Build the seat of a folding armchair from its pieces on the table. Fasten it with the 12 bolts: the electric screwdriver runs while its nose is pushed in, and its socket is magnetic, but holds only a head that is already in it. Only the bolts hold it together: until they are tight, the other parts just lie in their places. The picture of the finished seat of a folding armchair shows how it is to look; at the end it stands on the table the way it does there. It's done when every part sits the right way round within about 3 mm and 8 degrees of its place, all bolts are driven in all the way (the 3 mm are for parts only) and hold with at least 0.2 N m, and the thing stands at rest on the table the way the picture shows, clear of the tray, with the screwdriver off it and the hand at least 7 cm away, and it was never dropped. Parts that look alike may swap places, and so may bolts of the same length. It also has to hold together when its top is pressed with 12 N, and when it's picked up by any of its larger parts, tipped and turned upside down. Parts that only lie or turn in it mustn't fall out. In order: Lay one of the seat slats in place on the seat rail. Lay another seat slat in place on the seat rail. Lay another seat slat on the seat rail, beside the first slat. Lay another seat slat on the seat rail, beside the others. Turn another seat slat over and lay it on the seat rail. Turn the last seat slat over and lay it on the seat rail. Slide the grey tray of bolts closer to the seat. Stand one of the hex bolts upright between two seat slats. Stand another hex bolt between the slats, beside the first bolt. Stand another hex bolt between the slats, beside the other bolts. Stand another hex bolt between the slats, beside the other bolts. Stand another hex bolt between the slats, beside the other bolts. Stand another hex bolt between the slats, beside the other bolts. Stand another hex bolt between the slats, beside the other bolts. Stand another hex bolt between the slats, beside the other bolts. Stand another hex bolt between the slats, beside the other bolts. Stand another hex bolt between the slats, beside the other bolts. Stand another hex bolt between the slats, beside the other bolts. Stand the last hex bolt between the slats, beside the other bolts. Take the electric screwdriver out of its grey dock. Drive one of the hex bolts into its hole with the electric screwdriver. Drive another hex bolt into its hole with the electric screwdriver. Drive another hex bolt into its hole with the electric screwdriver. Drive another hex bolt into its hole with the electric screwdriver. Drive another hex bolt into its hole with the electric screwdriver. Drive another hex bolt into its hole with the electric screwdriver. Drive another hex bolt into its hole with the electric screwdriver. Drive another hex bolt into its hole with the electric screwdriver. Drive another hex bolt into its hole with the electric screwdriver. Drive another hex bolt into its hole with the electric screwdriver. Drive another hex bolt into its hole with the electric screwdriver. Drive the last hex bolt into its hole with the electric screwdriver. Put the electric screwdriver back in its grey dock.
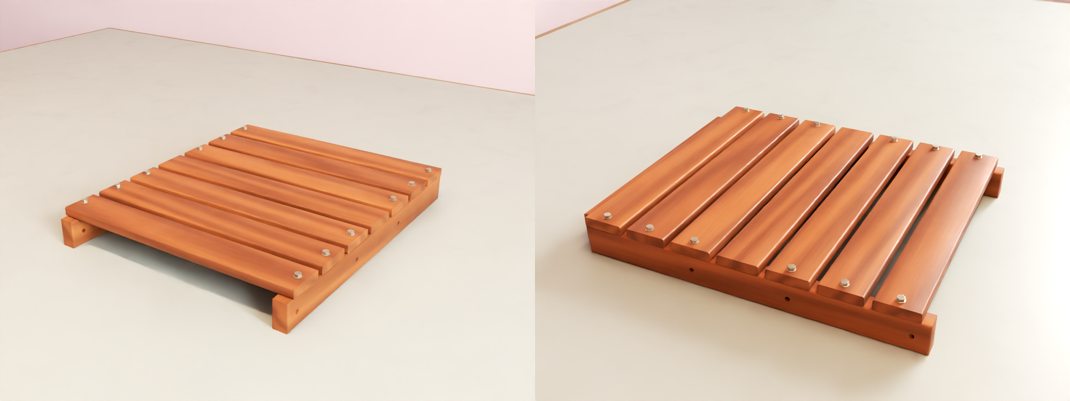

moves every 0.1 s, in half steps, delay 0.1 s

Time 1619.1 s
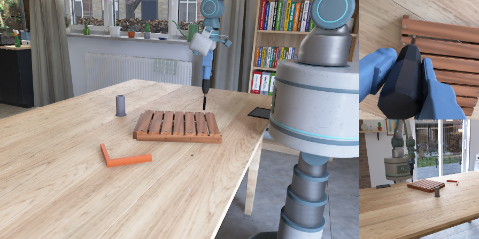C518 R527555540496600500481500402029e565404525

R504512499
R502506499
R502502499
hold
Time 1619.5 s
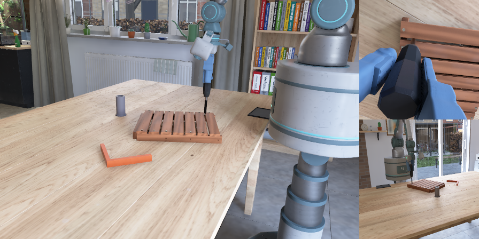C518 R527557540497600500481500402029e563405526

hold
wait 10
R500496500
R499498502
R502500501
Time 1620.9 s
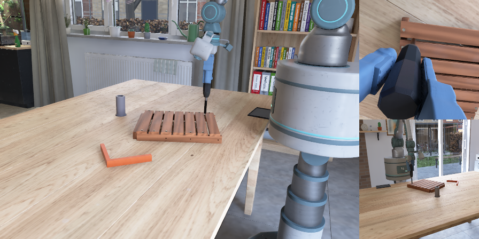C518 R527557541496600500481500402029e563405526

hold
R502498499
R502498501
R502500501
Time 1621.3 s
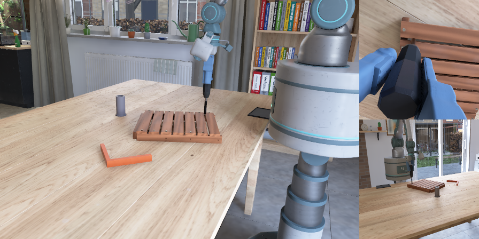C518 R527558541496600500481500402029e563406526

hold
R504498499
R504498499
hold
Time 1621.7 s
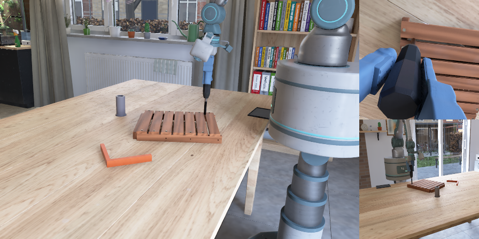C518 R527558541496600500481500402029e562406526

R504496499
hold
hold
hold
hold
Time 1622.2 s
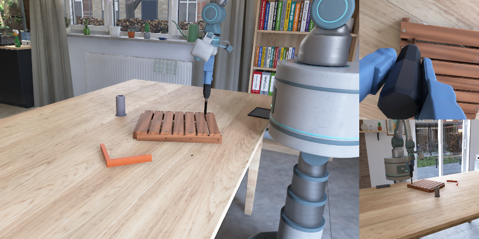C518 R527558541496600500481500402029e563406526

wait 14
R502492499
R502488499
R502484501
R502478501
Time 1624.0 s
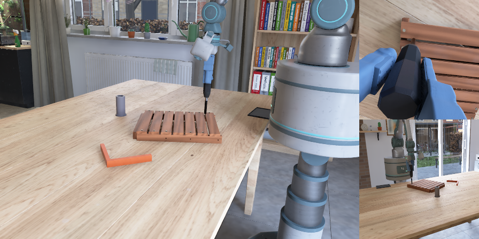C518 R527557541496600500481500402029e564405526

R503474497
R503474488
R503474474
R503478451
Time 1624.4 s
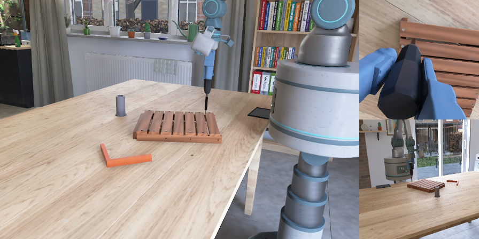C518 R528552538496600500481500402029e568401523

R505484429
R505490414
R508496403
R508500394
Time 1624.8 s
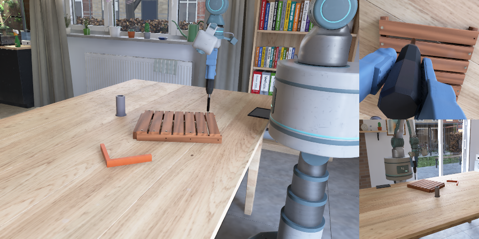C518 R528550520496600501481500402029e569399512

R509500391
R507498390
R509498399
R509500415
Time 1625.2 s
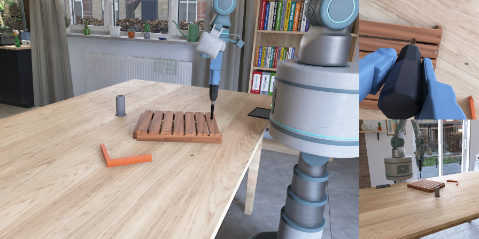C518 R530551497497600501481501402029e569399499

R507502438
R504502464
R504502485
R503498497
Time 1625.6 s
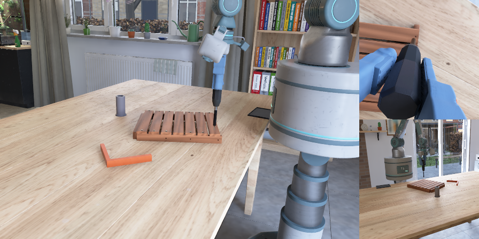C518 R531552488497600500481500402029e568399494

hold
R502496501
hold
hold
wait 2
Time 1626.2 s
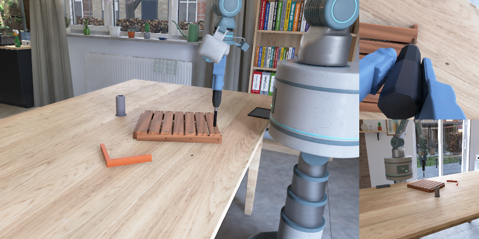C518 R531552488497600500481499402029e568400493

hold
hold
hold
hold
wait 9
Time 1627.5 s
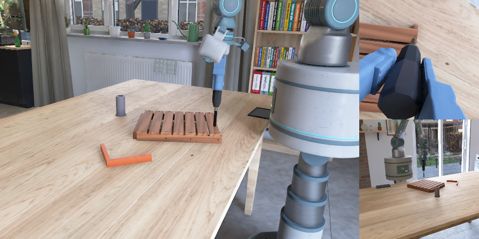C518 R531552488497600500481499402029e568400494

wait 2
R504496501
R506498500
R506502500
R506504500
R504502501
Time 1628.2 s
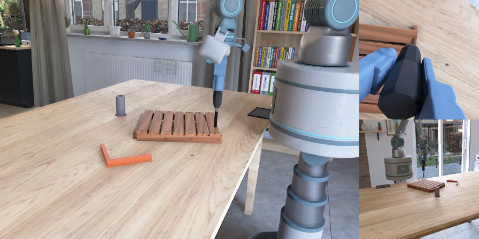C518 R531553488497600500481499402029e567400493

R504500501
hold
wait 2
R501498502
R501500502
